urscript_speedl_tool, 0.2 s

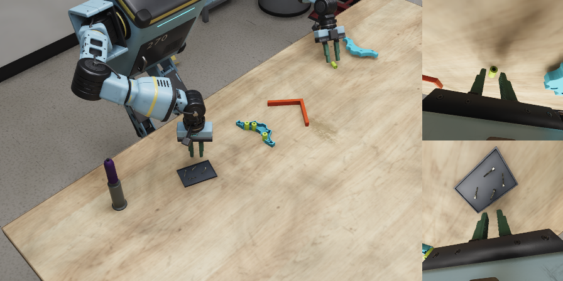R -93 1211 1167, 0 100 0, -100 0 3, 20. L 444 1222 1683, 15 82 -55, 97 0 26, 30. Base. Camera 1251, -3 70 71, 100 4 0

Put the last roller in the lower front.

speedl(in_tool([0.000, 0.000, 0.000, 0.00, 0.00, 0.00]), a=5) # right
rq_move(209) # right
speedl(in_tool([0.026, 0.003, 0.034, 0.04, 0.00, 0.04]), a=5) # left
rq_move(186) # left
set_base([0.000, 0.000, 0.00])
